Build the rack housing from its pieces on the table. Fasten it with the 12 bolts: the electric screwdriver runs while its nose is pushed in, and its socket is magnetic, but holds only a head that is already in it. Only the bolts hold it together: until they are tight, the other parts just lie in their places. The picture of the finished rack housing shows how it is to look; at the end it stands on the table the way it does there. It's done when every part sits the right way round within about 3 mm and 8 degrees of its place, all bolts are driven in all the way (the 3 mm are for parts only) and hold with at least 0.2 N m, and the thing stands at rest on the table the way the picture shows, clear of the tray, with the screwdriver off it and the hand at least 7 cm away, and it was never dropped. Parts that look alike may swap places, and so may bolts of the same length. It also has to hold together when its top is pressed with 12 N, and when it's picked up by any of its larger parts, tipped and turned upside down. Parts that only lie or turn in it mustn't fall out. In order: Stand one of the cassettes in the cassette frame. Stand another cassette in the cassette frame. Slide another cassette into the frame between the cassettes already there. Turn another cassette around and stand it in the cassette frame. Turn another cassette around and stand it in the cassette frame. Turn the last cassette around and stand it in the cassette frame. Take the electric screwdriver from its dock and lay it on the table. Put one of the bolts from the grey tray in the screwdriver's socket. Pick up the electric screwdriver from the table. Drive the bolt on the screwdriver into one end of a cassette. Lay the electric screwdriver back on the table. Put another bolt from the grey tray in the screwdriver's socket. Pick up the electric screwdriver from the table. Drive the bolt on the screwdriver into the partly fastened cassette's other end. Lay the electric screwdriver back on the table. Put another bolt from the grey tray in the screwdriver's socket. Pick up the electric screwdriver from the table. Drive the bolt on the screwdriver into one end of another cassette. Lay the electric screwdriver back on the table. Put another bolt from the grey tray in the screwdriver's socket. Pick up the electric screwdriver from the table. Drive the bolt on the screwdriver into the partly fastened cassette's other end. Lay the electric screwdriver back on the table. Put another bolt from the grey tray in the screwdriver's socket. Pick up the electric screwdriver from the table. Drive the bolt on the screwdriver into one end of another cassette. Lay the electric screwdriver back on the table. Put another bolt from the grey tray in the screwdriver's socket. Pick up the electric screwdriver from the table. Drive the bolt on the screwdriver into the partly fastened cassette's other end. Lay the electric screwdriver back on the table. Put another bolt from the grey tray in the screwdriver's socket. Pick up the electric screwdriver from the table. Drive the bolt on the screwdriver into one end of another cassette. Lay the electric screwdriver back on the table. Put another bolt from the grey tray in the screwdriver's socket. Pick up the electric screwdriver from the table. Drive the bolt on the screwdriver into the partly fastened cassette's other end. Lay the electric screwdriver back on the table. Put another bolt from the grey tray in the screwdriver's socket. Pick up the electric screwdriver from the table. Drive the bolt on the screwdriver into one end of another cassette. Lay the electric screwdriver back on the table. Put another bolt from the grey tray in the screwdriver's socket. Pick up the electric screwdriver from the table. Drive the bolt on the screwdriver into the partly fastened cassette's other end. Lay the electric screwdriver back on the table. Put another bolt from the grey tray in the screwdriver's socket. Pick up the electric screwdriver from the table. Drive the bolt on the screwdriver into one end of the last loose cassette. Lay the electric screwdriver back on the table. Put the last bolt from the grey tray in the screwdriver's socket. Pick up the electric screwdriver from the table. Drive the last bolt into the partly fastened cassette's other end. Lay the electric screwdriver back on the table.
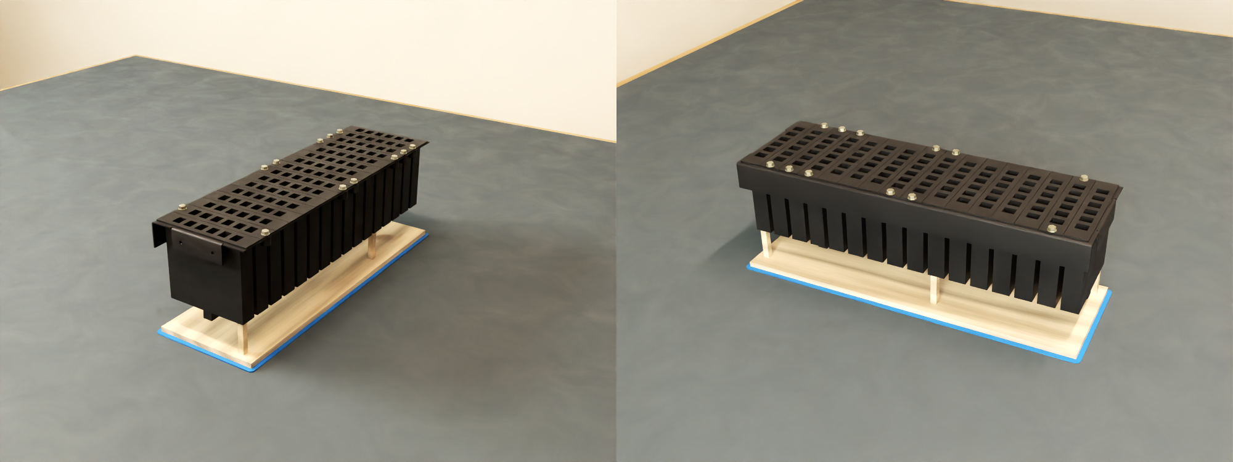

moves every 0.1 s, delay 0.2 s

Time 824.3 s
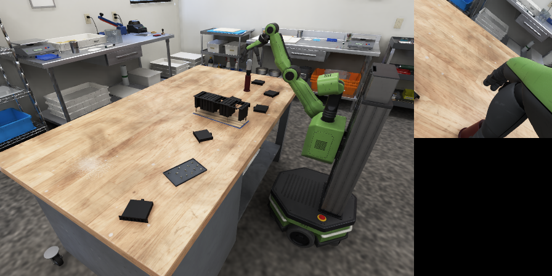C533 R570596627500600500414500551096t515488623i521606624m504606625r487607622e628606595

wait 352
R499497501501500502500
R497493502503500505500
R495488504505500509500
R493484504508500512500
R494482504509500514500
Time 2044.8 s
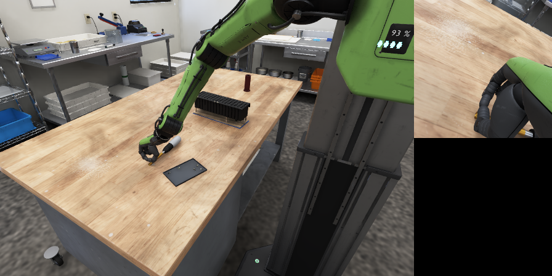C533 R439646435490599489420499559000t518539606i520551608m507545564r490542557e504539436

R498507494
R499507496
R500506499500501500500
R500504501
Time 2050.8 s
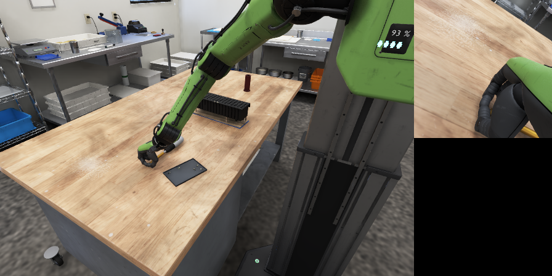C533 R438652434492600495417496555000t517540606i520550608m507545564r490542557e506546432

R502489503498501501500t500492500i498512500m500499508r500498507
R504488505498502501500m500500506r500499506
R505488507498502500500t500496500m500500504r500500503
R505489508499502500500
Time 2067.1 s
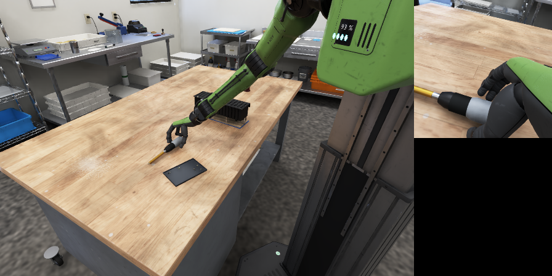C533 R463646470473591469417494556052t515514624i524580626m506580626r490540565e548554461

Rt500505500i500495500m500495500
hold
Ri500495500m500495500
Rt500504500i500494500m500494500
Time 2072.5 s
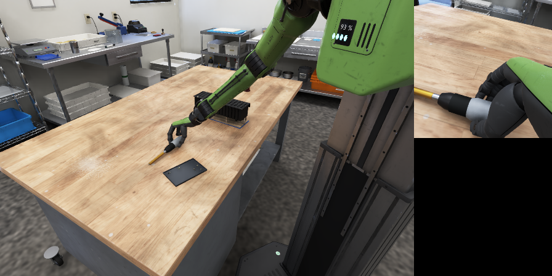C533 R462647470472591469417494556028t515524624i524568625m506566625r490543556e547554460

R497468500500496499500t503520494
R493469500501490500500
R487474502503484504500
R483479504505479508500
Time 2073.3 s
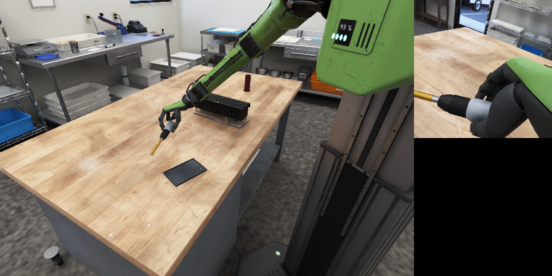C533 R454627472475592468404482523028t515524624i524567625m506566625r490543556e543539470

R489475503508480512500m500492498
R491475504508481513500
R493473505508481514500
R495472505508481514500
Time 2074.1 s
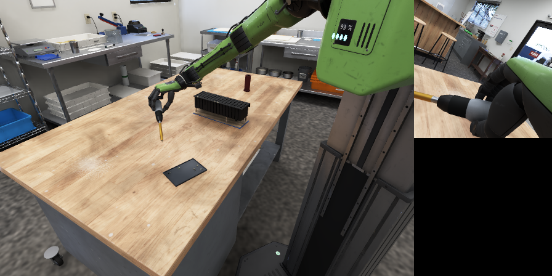C533 R446605476458586472423450460028t515523624i524567625m506566626r490543556e534535471

R503468505508484517500
R504470505508485517500
R504473504507487515500t504521494
R504477502505490512500
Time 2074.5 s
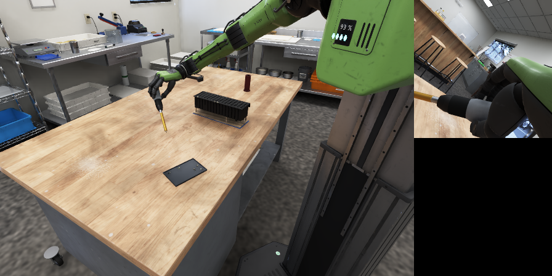C533 R446591479444578471450440437028t515523624i524567625m506566625r490543556e530532471

R504483502503493509500
R503489501502496505500
R501495500501498502500
hold
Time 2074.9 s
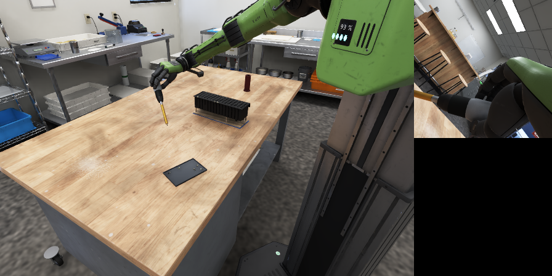C533 R448583480436570468469439427028t515523624i524567625m506566625r490543556e527530471

R501499499
hold
hold
R502499502 B500500494
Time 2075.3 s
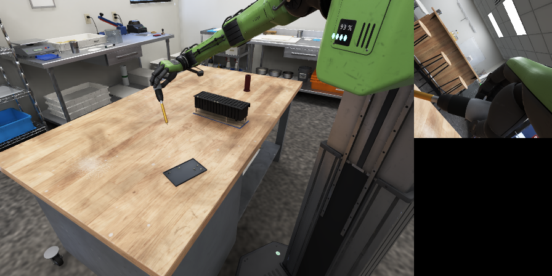C533 R448582480435569468471439426028t515523624i524567625m506566625r490543556e527530471

R506500508500502500500 B500500482
R514500518499504500500t502520495 B500500468
R522500526499505500500 B500500455
R526499526500505500500t502521494 B500500444
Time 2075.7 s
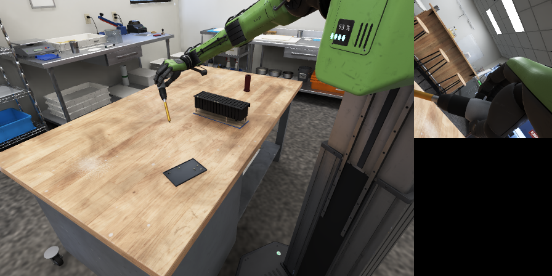C533 R453582487434570471467439428028t516523624i524567626m506566625r490543556e529530472

R527499522500505500500 B500500436
R524499516500505500500 B500500430
R519498511500504500500 B500500426
R514498507500503500500 B500500424
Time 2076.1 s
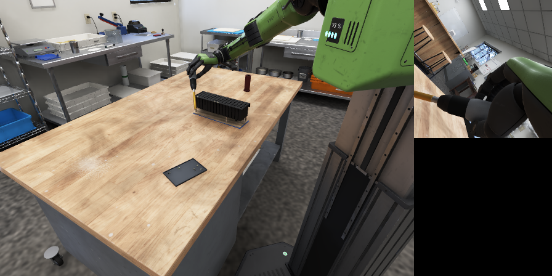C533 R488583518429569488450439439028t515523624i524567625m506565625r490543556e547532479

R509499503 B500500425
R502499500 B500500430
R494499497500499500500 B500500437
R486499495500497500500 B500500446
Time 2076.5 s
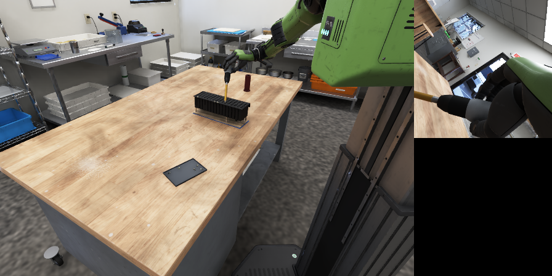C533 R530582538428569507436439453028t515523624i524567625m506566625r490543556e573533485

R479499494500496500500 B500500457
R473499494500496500500 B500500470
R468499493500495500500 B500500483
R465498491500495500500
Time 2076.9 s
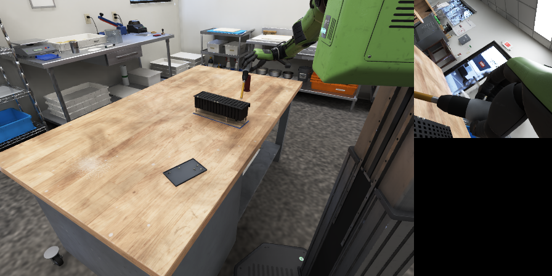C533 R550582544429569515432438461028t515523624i524567625m506566625r490543556e593533486

R468498490500495500500
R476498491
R487498495501498500500
Rm500493498
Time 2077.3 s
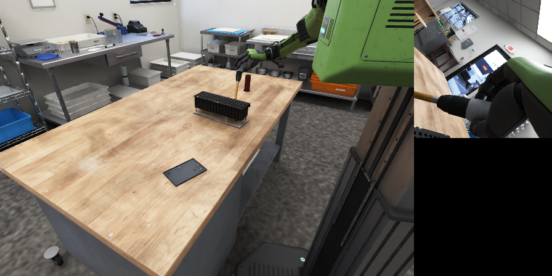C533 R539582541429569511434439457028t515523624i524567625m506566625r490543556e597531487

R500499499i498489497
hold
hold
R500499500
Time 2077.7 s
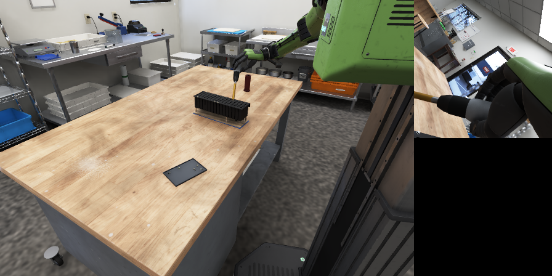C533 R537582540429569511434439456028t515523624i524567626m506566626r490543556e598529487

hold
R500499499
R500499499
hold
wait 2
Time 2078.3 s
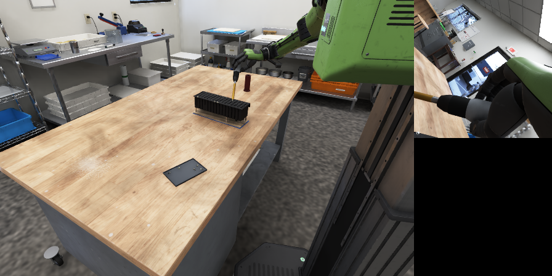C533 R537582540428569511434439456028t515523624i524567626m506566626r490543556e598529487

hold
R500498500
R500492500e500493500
R500484499e500485500
R500477499e500477500
R501472498e500473500
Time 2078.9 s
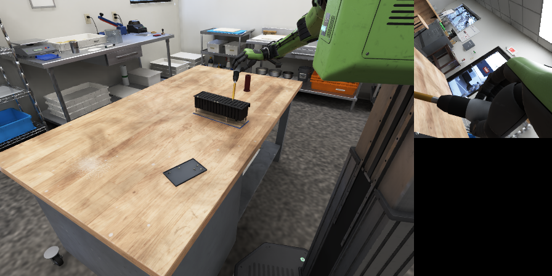C533 R537581540429569511434439456028t515523624i524567626m506566626r490543556e597529487

R501470498e500470500
R500471499e501470499
R500475499e501473498
R500481498e501478498
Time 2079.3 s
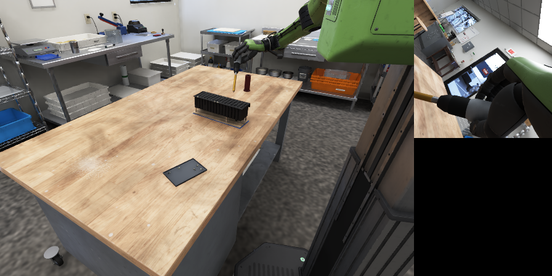C533 R537570540428569510435439455028t515523624i524567626m506566626r490543556e597518488

R501489498
R501496498
hold
hold
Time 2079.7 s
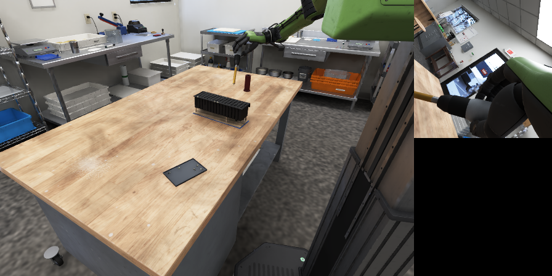C533 R537562540428569511434439456028t515523624i524567626m506566626r490543556e597510487

hold
hold
hold
R500501499504500500500
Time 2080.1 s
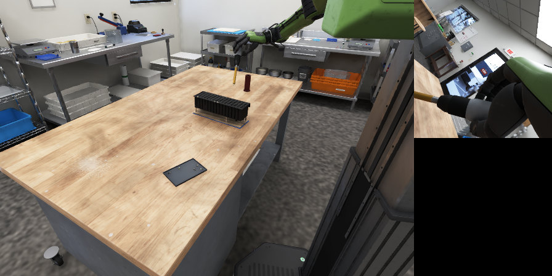C533 R537562540428569511434439456028t515523624i524567626m506566626r490543556e598510487

R501505500508499500500
R502509500513498499500
R502512500518497499500
R502513499520496499500
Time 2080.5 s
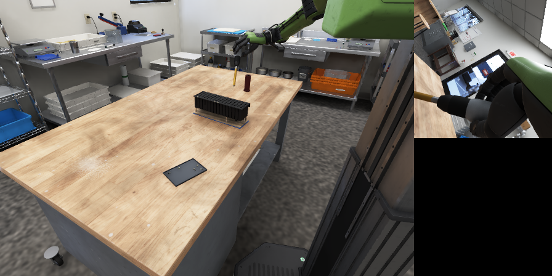C533 R537564540428568515435443450028t515524624i524567626m506566626r490543556e598510487

R503513499521496499500
R504513498521495499500
R505514498520495499500m500492497
R505513497520495498500
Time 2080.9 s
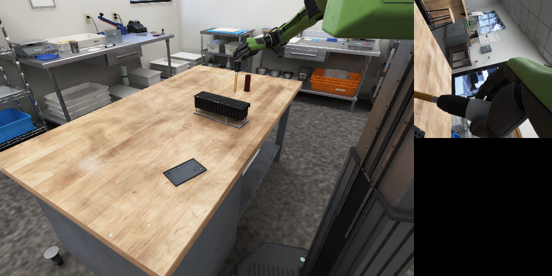C533 R538570541428562531438462432028t515524624i524567626m506566626r490543556e600510486

R504512497520494498500
R504510497518494499500
R503509497515494499500
R502506498511495499500
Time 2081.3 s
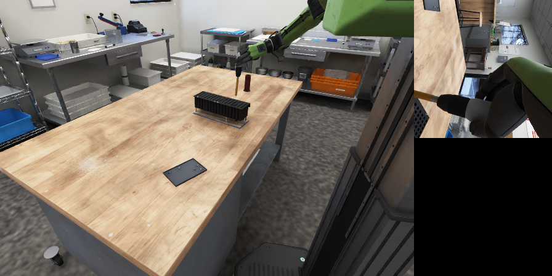C533 R540575540426553542443486419028t516524624i524567626m507566626r490543556e603509485

R501504499508497499500
R501501499t501521494
R501500499
R501499499501500500500
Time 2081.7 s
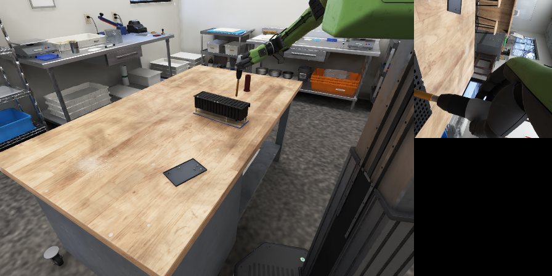C533 R541578540424547545448500414028t516524624i524567626m507566626r490543556e605510485

hold
hold
hold
hold
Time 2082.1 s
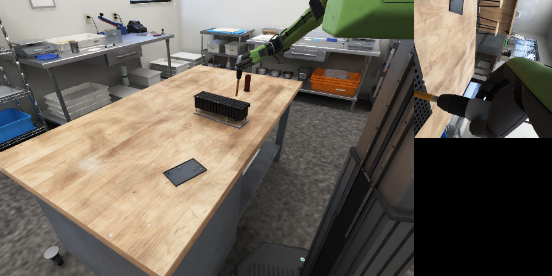C533 R541578540424546546449500414028t516524624i524567626m507566626r490543556e605510485

hold
hold
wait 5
Rt500521494i498489497
hold
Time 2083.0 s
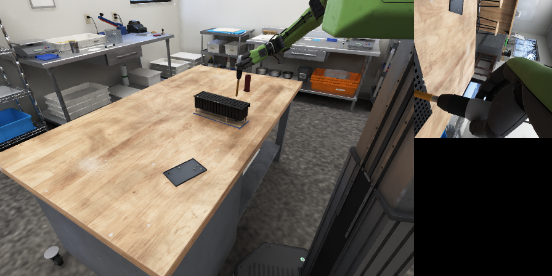C533 R541578540424547546449500414028t516524624i524567626m507566626r490543556e605510485

hold
R500500499499500499500i499489497
R501500498499500498500
R501501498498501498500
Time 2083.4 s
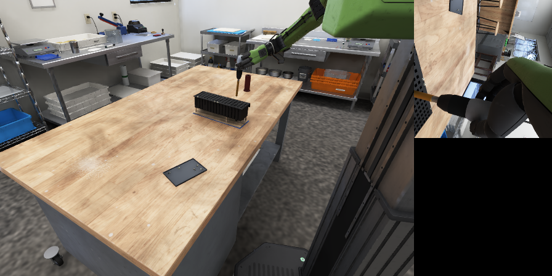C533 R541578540424547546449500414028t515524624i524567626m507566626r490543556e605510485

R501502497498501497500
R501503497498501497500
R501502498
R501501499500501500500
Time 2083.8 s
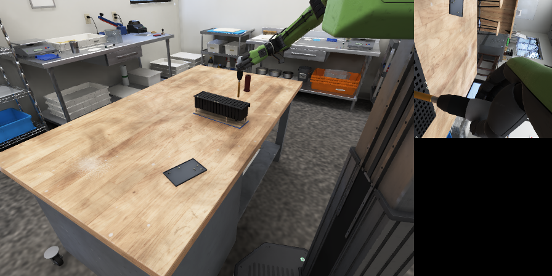C533 R542579539426551545448500415028t515524624i524567626m507566626r490543556e605509485

hold
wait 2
Rt502520494
hold
hold
